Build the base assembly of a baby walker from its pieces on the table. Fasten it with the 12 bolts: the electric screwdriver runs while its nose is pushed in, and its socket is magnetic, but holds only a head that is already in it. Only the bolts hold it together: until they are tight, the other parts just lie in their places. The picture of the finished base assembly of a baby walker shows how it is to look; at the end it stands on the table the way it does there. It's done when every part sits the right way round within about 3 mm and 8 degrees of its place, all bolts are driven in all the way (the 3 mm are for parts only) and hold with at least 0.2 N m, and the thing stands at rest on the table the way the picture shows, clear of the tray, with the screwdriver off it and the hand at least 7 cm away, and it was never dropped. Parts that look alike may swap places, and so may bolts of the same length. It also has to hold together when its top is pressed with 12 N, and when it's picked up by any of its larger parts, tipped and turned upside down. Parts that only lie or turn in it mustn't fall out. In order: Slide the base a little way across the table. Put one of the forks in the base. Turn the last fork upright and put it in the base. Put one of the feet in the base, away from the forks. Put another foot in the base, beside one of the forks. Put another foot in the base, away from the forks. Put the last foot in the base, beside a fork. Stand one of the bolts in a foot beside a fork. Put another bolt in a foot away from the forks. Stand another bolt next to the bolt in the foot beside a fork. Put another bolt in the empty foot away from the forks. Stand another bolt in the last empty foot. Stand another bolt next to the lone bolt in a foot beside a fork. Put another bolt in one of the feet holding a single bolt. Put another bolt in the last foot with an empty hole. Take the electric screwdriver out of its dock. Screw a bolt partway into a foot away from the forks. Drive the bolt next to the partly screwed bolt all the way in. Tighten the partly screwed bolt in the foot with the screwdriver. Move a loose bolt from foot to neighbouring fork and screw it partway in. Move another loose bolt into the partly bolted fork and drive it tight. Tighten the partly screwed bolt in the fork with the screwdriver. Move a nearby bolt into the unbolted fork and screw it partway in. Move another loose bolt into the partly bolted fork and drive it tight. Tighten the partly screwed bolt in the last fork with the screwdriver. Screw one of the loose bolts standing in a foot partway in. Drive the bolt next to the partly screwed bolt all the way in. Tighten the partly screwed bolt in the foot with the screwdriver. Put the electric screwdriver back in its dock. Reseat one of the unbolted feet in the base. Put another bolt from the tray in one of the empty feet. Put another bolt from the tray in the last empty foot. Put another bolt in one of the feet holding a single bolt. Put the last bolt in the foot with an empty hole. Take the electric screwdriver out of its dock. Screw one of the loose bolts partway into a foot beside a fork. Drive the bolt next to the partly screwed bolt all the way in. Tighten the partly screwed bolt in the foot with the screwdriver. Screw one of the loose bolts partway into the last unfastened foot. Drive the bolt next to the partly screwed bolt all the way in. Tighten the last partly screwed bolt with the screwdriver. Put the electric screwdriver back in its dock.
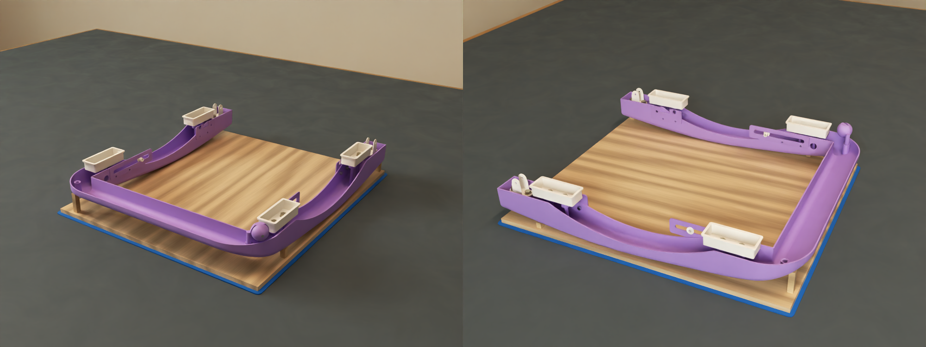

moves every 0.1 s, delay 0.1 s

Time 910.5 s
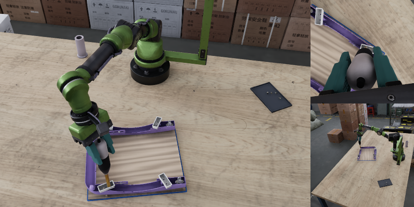C546 R465691385524595481435501424036e478649468

hold
hold
hold
hold
hold
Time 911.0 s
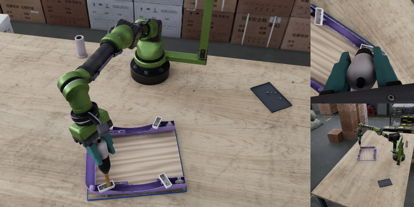C546 R465691385524595481435501424036e478648468

hold
hold
hold
R500501500
R500500500
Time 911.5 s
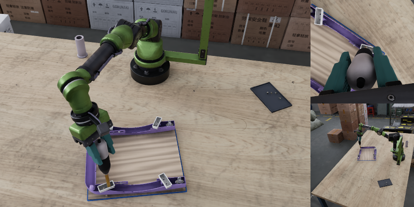C546 R465691385524595481435501424036e478648468

R499500500
R499499500
hold
R500499500
hold
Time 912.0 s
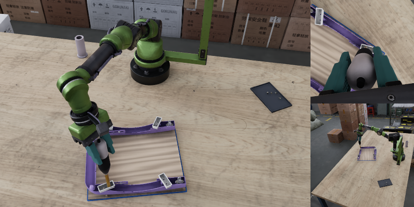C546 R465690385524595481435501424036e478649468

hold
hold
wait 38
R500496500
R500493500
R499487500500502501500
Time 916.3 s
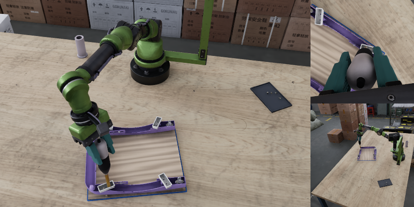C546 R465690385524595482435501424036e478650467

R498486500500504500500
R498490500500507500500
R497495500500511500500
R497497499500514500500
R496498499500515501500
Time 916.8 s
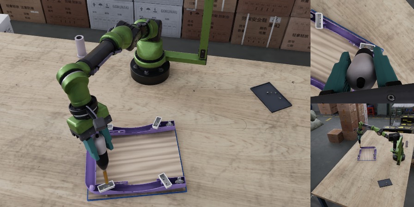C546 R464685385521595479427501431036e478649468

R495499499500516501500
R495499499499517500500
R495499499500516500500
R496499499500515501500
R497499499500512501500
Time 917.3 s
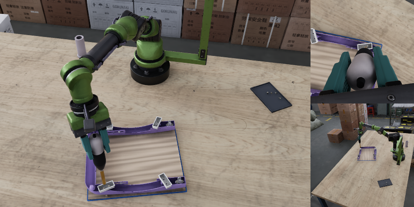C546 R462685384513596474410501456036e482643471

R497498499500509500500
R498499500500505500500
R500500500500502500500
hold
hold
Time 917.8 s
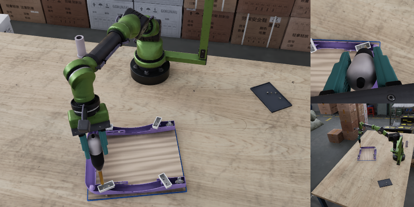C546 R461685384509596472405500470036e484641472

hold
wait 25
R500501499
R501503498
R501506498
R501508498
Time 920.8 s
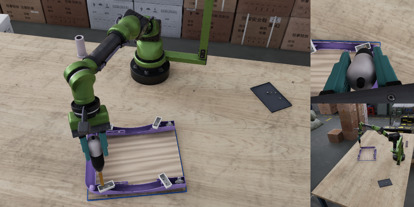C546 R461686383509596472405500470036e484642471

R501507499
R501504500
R500501500
hold
hold
